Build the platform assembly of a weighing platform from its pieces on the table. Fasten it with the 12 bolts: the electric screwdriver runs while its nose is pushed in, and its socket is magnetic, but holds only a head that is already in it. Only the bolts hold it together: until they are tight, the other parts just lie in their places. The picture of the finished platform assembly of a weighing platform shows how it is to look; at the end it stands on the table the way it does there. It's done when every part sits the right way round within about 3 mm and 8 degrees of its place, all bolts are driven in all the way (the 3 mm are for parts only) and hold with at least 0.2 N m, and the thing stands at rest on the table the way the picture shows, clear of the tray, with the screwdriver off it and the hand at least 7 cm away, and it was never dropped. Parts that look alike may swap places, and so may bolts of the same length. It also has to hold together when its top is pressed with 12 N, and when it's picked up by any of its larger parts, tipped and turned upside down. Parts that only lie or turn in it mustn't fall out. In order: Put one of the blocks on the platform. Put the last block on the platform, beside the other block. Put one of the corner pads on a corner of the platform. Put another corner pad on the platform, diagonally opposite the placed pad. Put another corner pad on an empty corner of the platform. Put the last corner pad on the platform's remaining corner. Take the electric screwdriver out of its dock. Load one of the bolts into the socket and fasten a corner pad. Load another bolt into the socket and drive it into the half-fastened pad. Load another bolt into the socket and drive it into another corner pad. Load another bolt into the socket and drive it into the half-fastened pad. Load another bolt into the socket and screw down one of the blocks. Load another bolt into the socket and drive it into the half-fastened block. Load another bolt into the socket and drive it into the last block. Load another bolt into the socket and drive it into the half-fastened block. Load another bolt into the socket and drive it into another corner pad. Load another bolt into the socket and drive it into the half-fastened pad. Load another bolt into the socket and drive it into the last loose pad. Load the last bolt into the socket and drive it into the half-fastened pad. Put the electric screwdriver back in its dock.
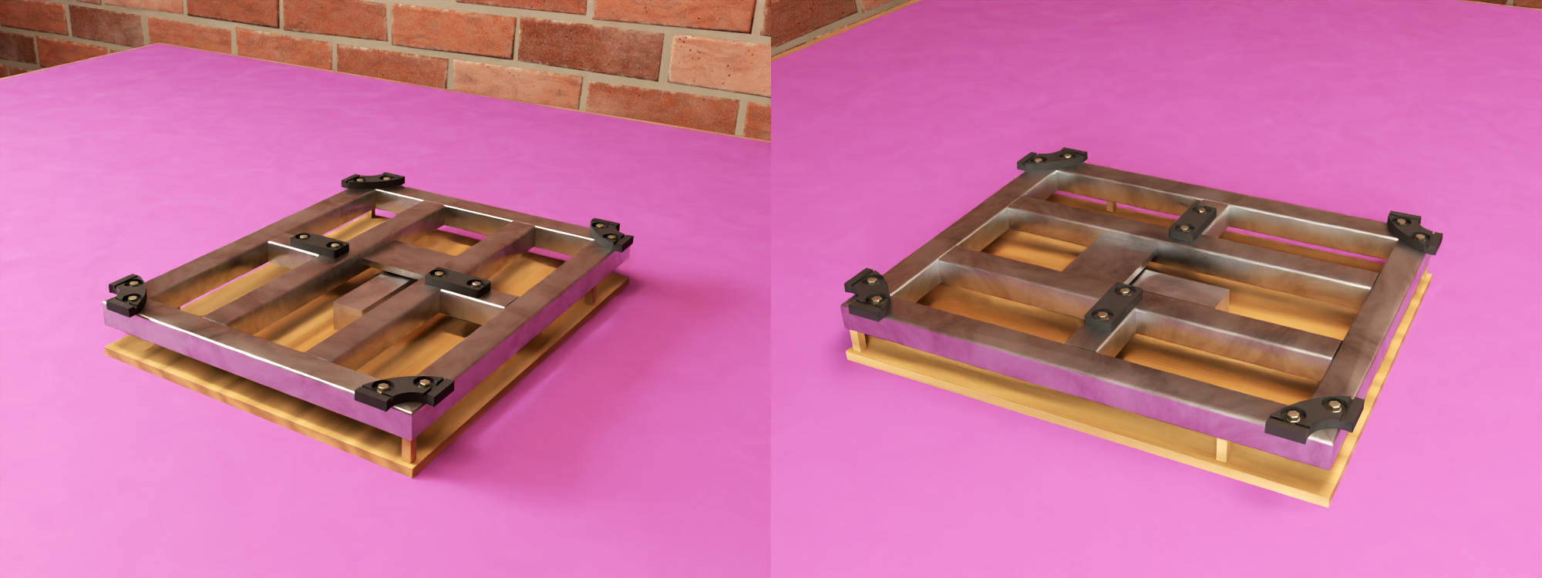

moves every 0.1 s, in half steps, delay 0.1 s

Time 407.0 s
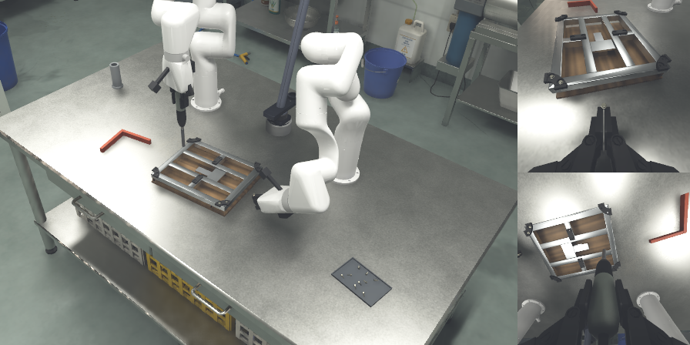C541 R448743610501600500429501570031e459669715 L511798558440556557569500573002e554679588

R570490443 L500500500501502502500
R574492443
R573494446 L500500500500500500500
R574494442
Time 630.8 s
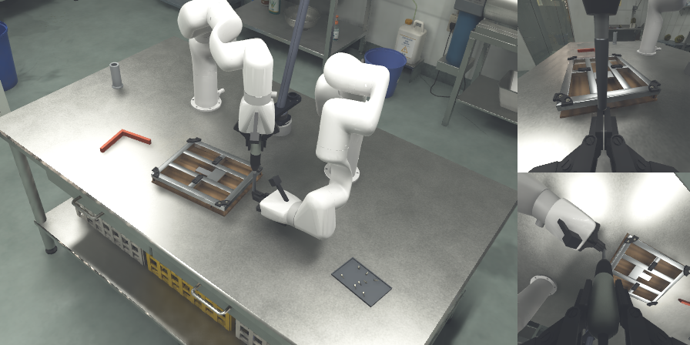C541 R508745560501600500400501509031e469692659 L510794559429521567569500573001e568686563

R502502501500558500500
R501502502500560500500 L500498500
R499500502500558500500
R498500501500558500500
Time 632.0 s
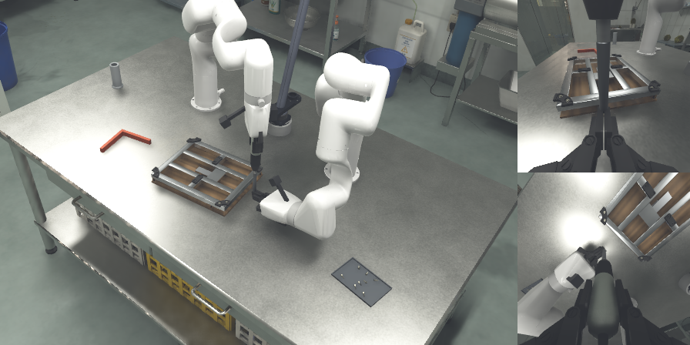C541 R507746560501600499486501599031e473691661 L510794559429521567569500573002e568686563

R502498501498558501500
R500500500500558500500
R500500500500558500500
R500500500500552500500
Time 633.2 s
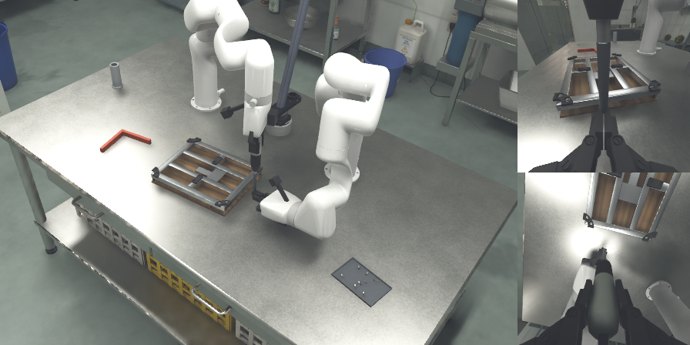C541 R508746560500600498527502596031e475691661 L510794559429521567569500573001e568686563

R500500500500460500500
R499500498500458500500
R500502500500458500500
R500502500500466500500
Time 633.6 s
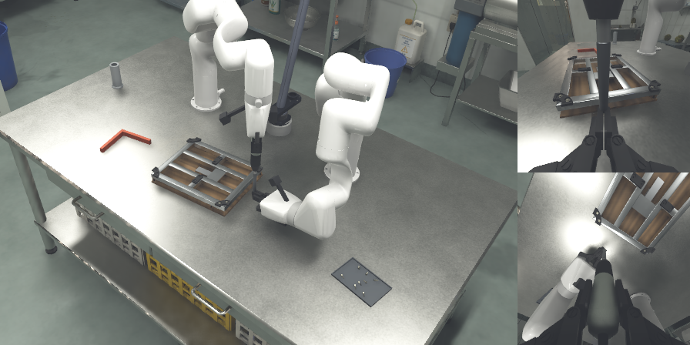C541 R508746560500600499496501600031e474691661 L510794559429521567569500573001e568686563

R500502500500486500500
R500502500500504500500
R501502502500508500500
hold
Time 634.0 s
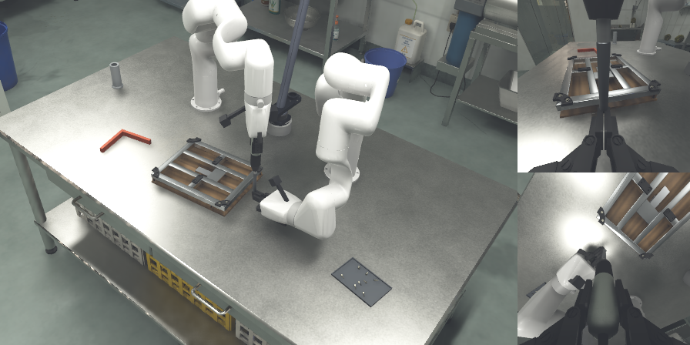C541 R508746560501600499488501599031e473691661 L510794559429521567569500573002e568686563

R500502500
hold
hold
R500502500500498500500
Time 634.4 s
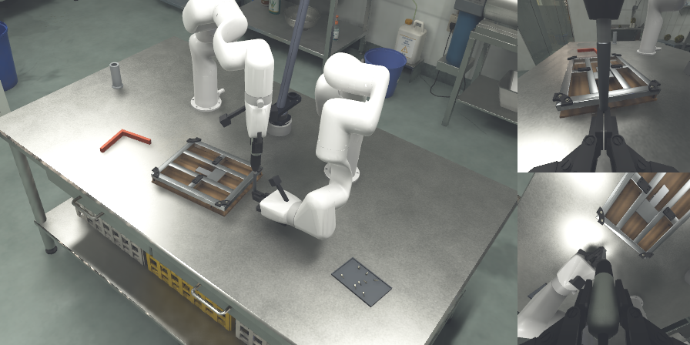C541 R508746560500600499489502599031e473691661 L510794559429521567569500573002e568686563

R500500500500480500500
R500498500500460500500
R500496500500452500500
R500498500500450500500
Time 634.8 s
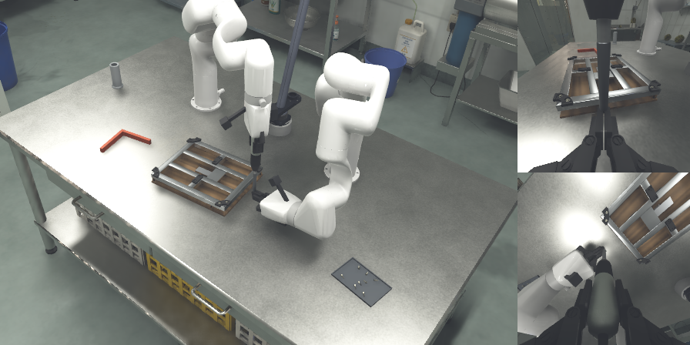C541 R508746560501600499470501595031e473691661 L510794559429521567569500573002e568686563

R500498500500450500500
R499498498500450500500
R499498498500450500500
R500498500500450500500
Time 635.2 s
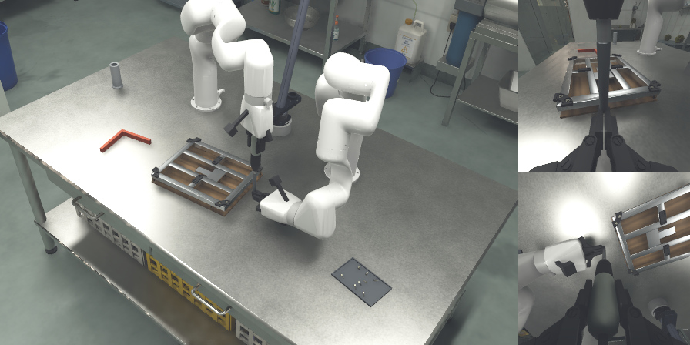C541 R508746560501600499436501577031e472691660 L510794559429521567569500573001e568686563

R500498500500452500500
R500500500500450500500
R500500500500450500500
R500498500500450500500
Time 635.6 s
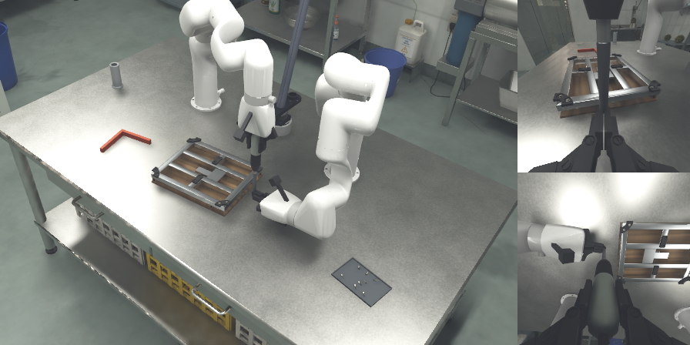C541 R508746560501600500412501548031e471692659 L510794559429521567569500573002e568686563

R500500500500450500500
R499500498500452500500
hold
R500500500500500500500
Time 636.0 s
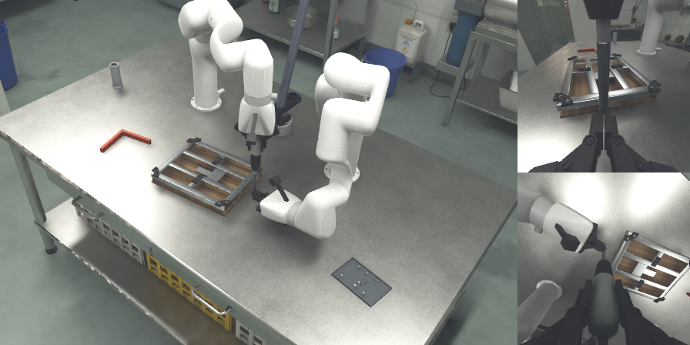C541 R508746560501600501401501514031e470692659 L510794559429521567569500573002e568686563

R500500500498510501500
hold
R499500498500516500500
R499500498500532500500
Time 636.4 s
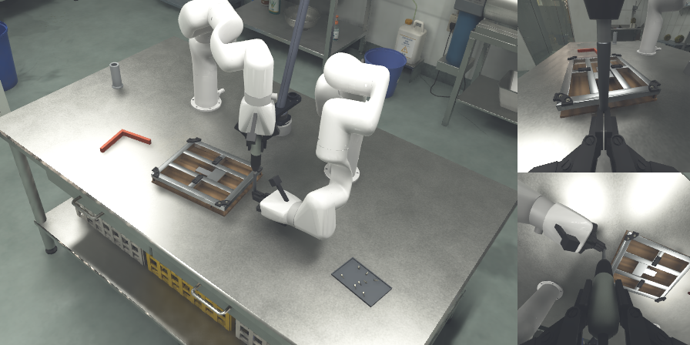C541 R508746560501600500402501519031e470692659 L510794559429521567569500573002e568686563

R500500500500538500500
R502500501498540501500
R500500500498542501500
R500500500500542500500
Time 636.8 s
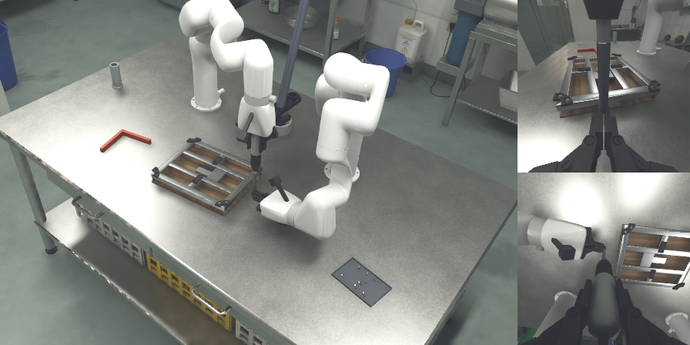C541 R508746560501600500412501547031e471692659 L511794559429521567569500573001e568686563

R500500500500542500500
R500500500500536500500
R502502499
R500502500500498500500
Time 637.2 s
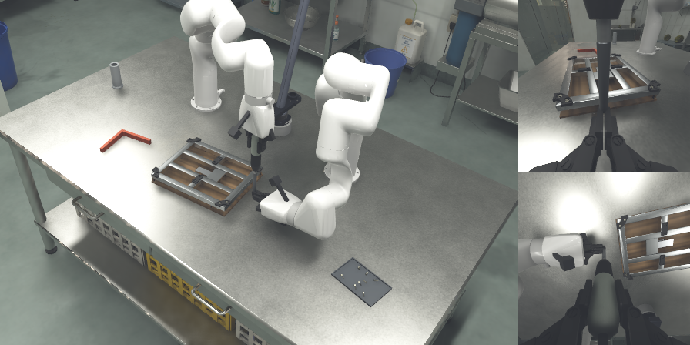C541 R508746560501600499428501570031e472692660 L511794559429521567569500573002e568686563

R500502500500492500500
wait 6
R500500500
R500496500
R501490502
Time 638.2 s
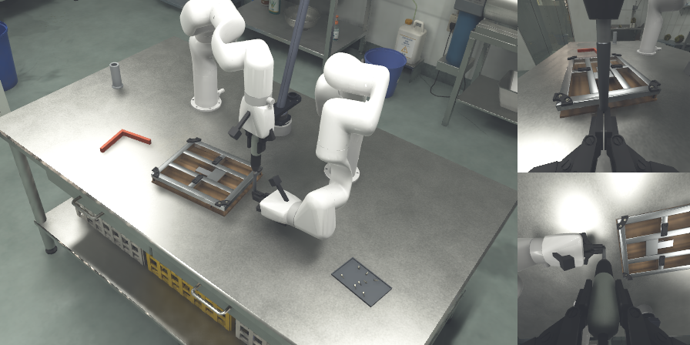C541 R508746560501600500426501567031e472692660 L510794559429521567569500573002e568686563

R503482503
R508474506500502500500
R511468510499504498500
R508480508500506500500
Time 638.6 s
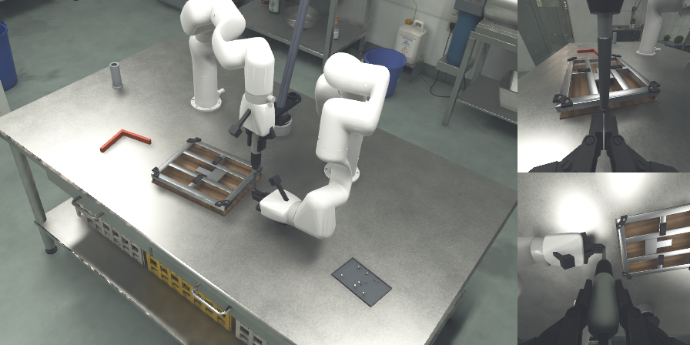C541 R508743561501600499426501568031e472691660 L510794559429521567569500573002e568686563

R503492505
R503496503
hold
hold
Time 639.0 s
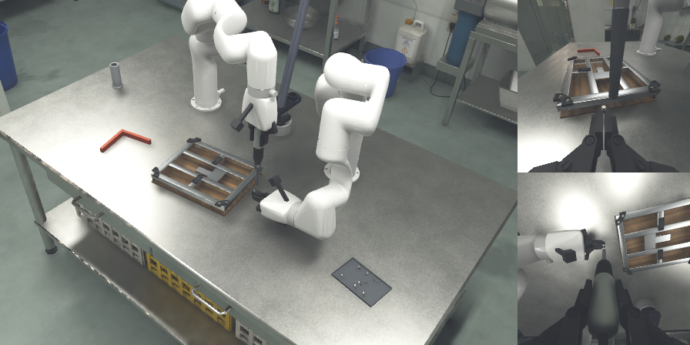C541 R510741562501600499428501570031e472691661 L510794559429521567569500573002e568686563

hold
hold
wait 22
R500498500500496500500
R498500499500488500500
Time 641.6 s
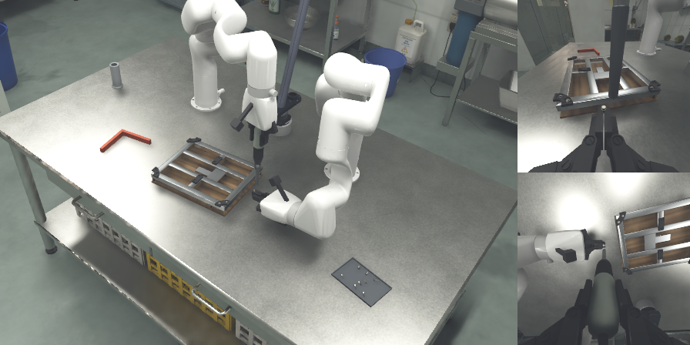C541 R510741562501600499428501569031e472691661 L510794559429521567569500573002e568686563

R495506495500472500500
R492512492500450500500
R493514489500434500500
R494512491499432498500e485508489
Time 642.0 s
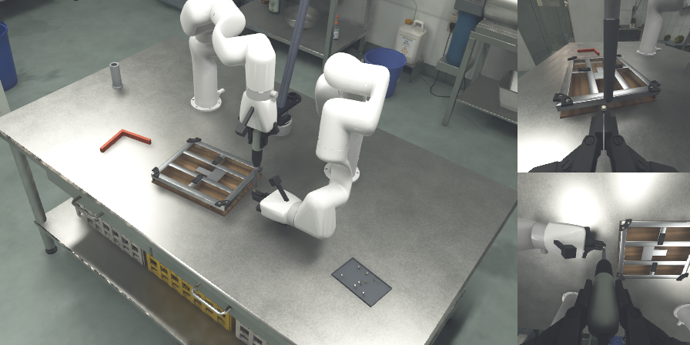C541 R508743561501600500411501546031e472691660 L510794559429521567569500573002e568686563

R497506497499442498500
R498504499500462500500
R502502501500480500500
R500500500500492500500
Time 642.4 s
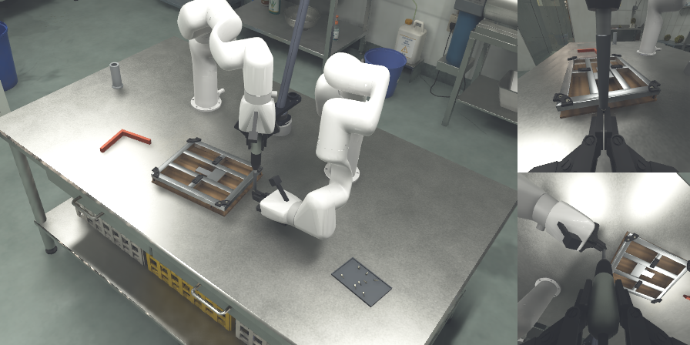C541 R508745560501600500401501511031e469692658 L510794559429521567569500573002e568686563

hold
hold
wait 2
R500498500500498500500
R500502500500494500500
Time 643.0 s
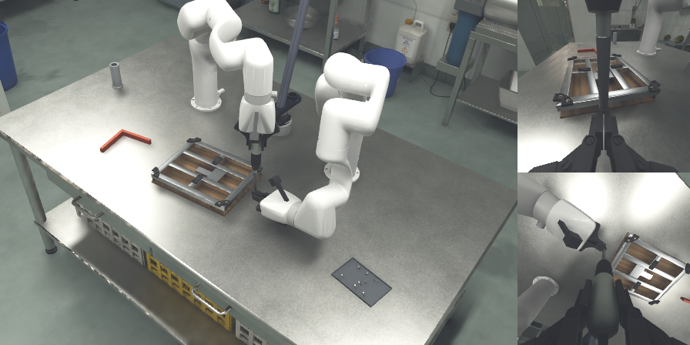C541 R508745560501600500400501509031e469692658 L510794559429521567569500573002e568686563

R498504501
R500504500500520500500
R502500499500548500500
R502500501500558500500
